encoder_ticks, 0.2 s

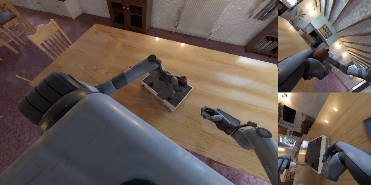R joints 0 61 -24 103 130 -49 26, 442 -168 107, -28 96 -1, 81 23 -54, 0, tips 17 39 108, 24 50 109, 6 44 72, -13 41 64. L joints 10 28 -20 111 118 -72 18, 384 -20 252, -76 -64 2, -64 76 -1, 0, tips 38 -58 105, 24 -37 70, 6 -36 70, -12 -32 64. Torso joints 675. Base. Head 35 62. Camera 103 37 650, 38 27 -88, 57 -82 0
2053,2737,1777,3217,3532,1494,2348,0,17,39,108,24,50,109,6,44,72,-13,41,64,2167,2372,1821,3307,3388,1229,2258,0,38,-58,105,24,-37,70,6,-36,70,-12,-32,64,675,0,0,2048,2446,2756

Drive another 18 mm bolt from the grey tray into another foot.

2054,2737,1777,3217,3532,1494,2348,0,17,39,108,24,50,108,6,44,72,-13,41,64,2169,2374,1823,3305,3388,1226,2257,0,37,-60,104,24,-46,57,7,-44,59,-12,-42,55,675,0,0,2048,2445,2756
